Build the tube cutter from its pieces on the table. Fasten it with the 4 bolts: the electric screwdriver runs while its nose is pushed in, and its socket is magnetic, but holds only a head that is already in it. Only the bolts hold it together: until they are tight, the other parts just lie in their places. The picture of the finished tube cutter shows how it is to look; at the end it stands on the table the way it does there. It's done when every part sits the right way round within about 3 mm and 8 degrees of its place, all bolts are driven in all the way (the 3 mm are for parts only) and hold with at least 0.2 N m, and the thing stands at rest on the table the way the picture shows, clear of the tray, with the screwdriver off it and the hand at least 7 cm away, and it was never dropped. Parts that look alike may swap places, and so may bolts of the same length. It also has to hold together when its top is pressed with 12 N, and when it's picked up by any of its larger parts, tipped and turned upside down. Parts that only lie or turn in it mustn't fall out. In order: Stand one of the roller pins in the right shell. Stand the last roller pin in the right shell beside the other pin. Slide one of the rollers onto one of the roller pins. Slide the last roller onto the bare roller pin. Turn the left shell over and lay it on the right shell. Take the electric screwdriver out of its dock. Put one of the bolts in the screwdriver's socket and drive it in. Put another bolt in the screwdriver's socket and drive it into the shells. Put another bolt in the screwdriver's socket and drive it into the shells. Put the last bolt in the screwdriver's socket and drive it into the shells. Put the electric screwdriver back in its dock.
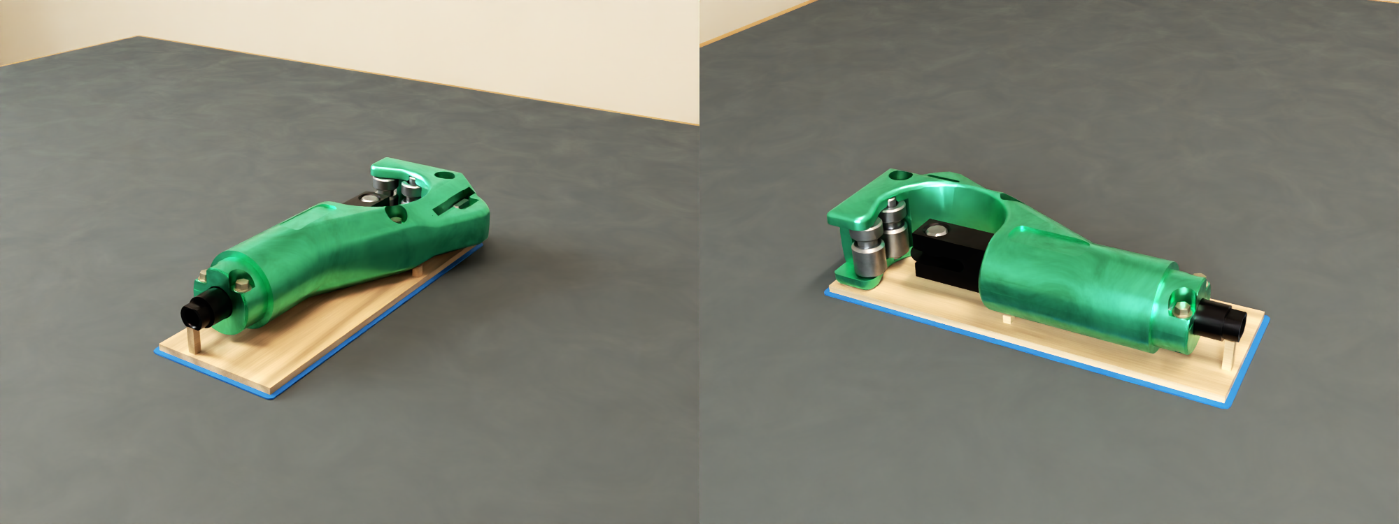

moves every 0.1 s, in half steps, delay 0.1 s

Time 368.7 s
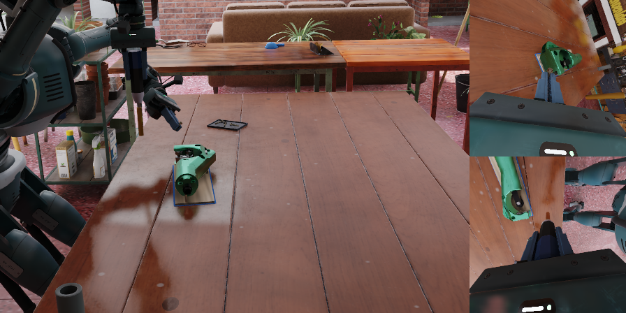C521 R434595634500600499401500488031e408528564 L453637660546546424447446435004e398583764

L480504469496532482500
L480504469495530479500
L477504470495528479500
L478506473497528480500
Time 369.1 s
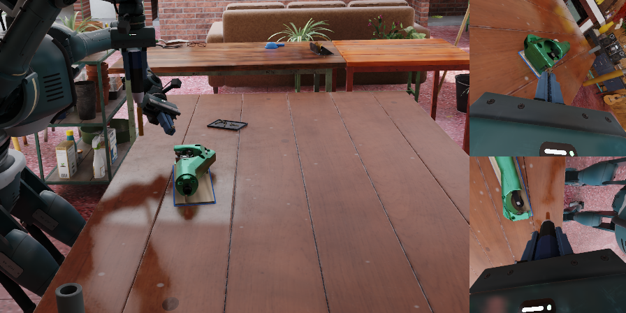C521 R434595634500600499401500488031e408528564 L449638653534538414426454451004e401586762

L478506473497528479500
L479508476496526478500
L477508475495526479500
L479508476495526479500
